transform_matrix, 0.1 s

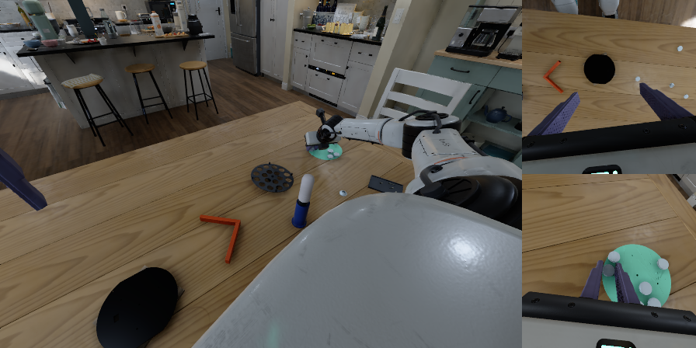R 464 -793 21, 45 -46 -77, -66 -75 5, 25. L 435 72 369, 0 0 -100, 0 100 0, 128. Base. Head -48 42. Camera 126 -62 550, 50 -55 -67, -74 -67 0
right matrix: 0.597 -0.662 0.454 0.464 -0.483 -0.748 -0.455 -0.793 0.641 0.052 -0.766 0.021; gripper: 0.025
left matrix: -1.000 -0.001 0.003 0.435 -0.001 1.000 0.003 0.072 -0.003 0.003 -1.000 0.369; gripper: 0.128
base: 0.000 0.000 0.000
head: -0.839 0.734

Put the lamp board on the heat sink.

right matrix: 0.597 -0.662 0.453 0.465 -0.482 -0.748 -0.456 -0.793 0.641 0.054 -0.766 0.024; gripper: 0.000
head: -0.837 0.734
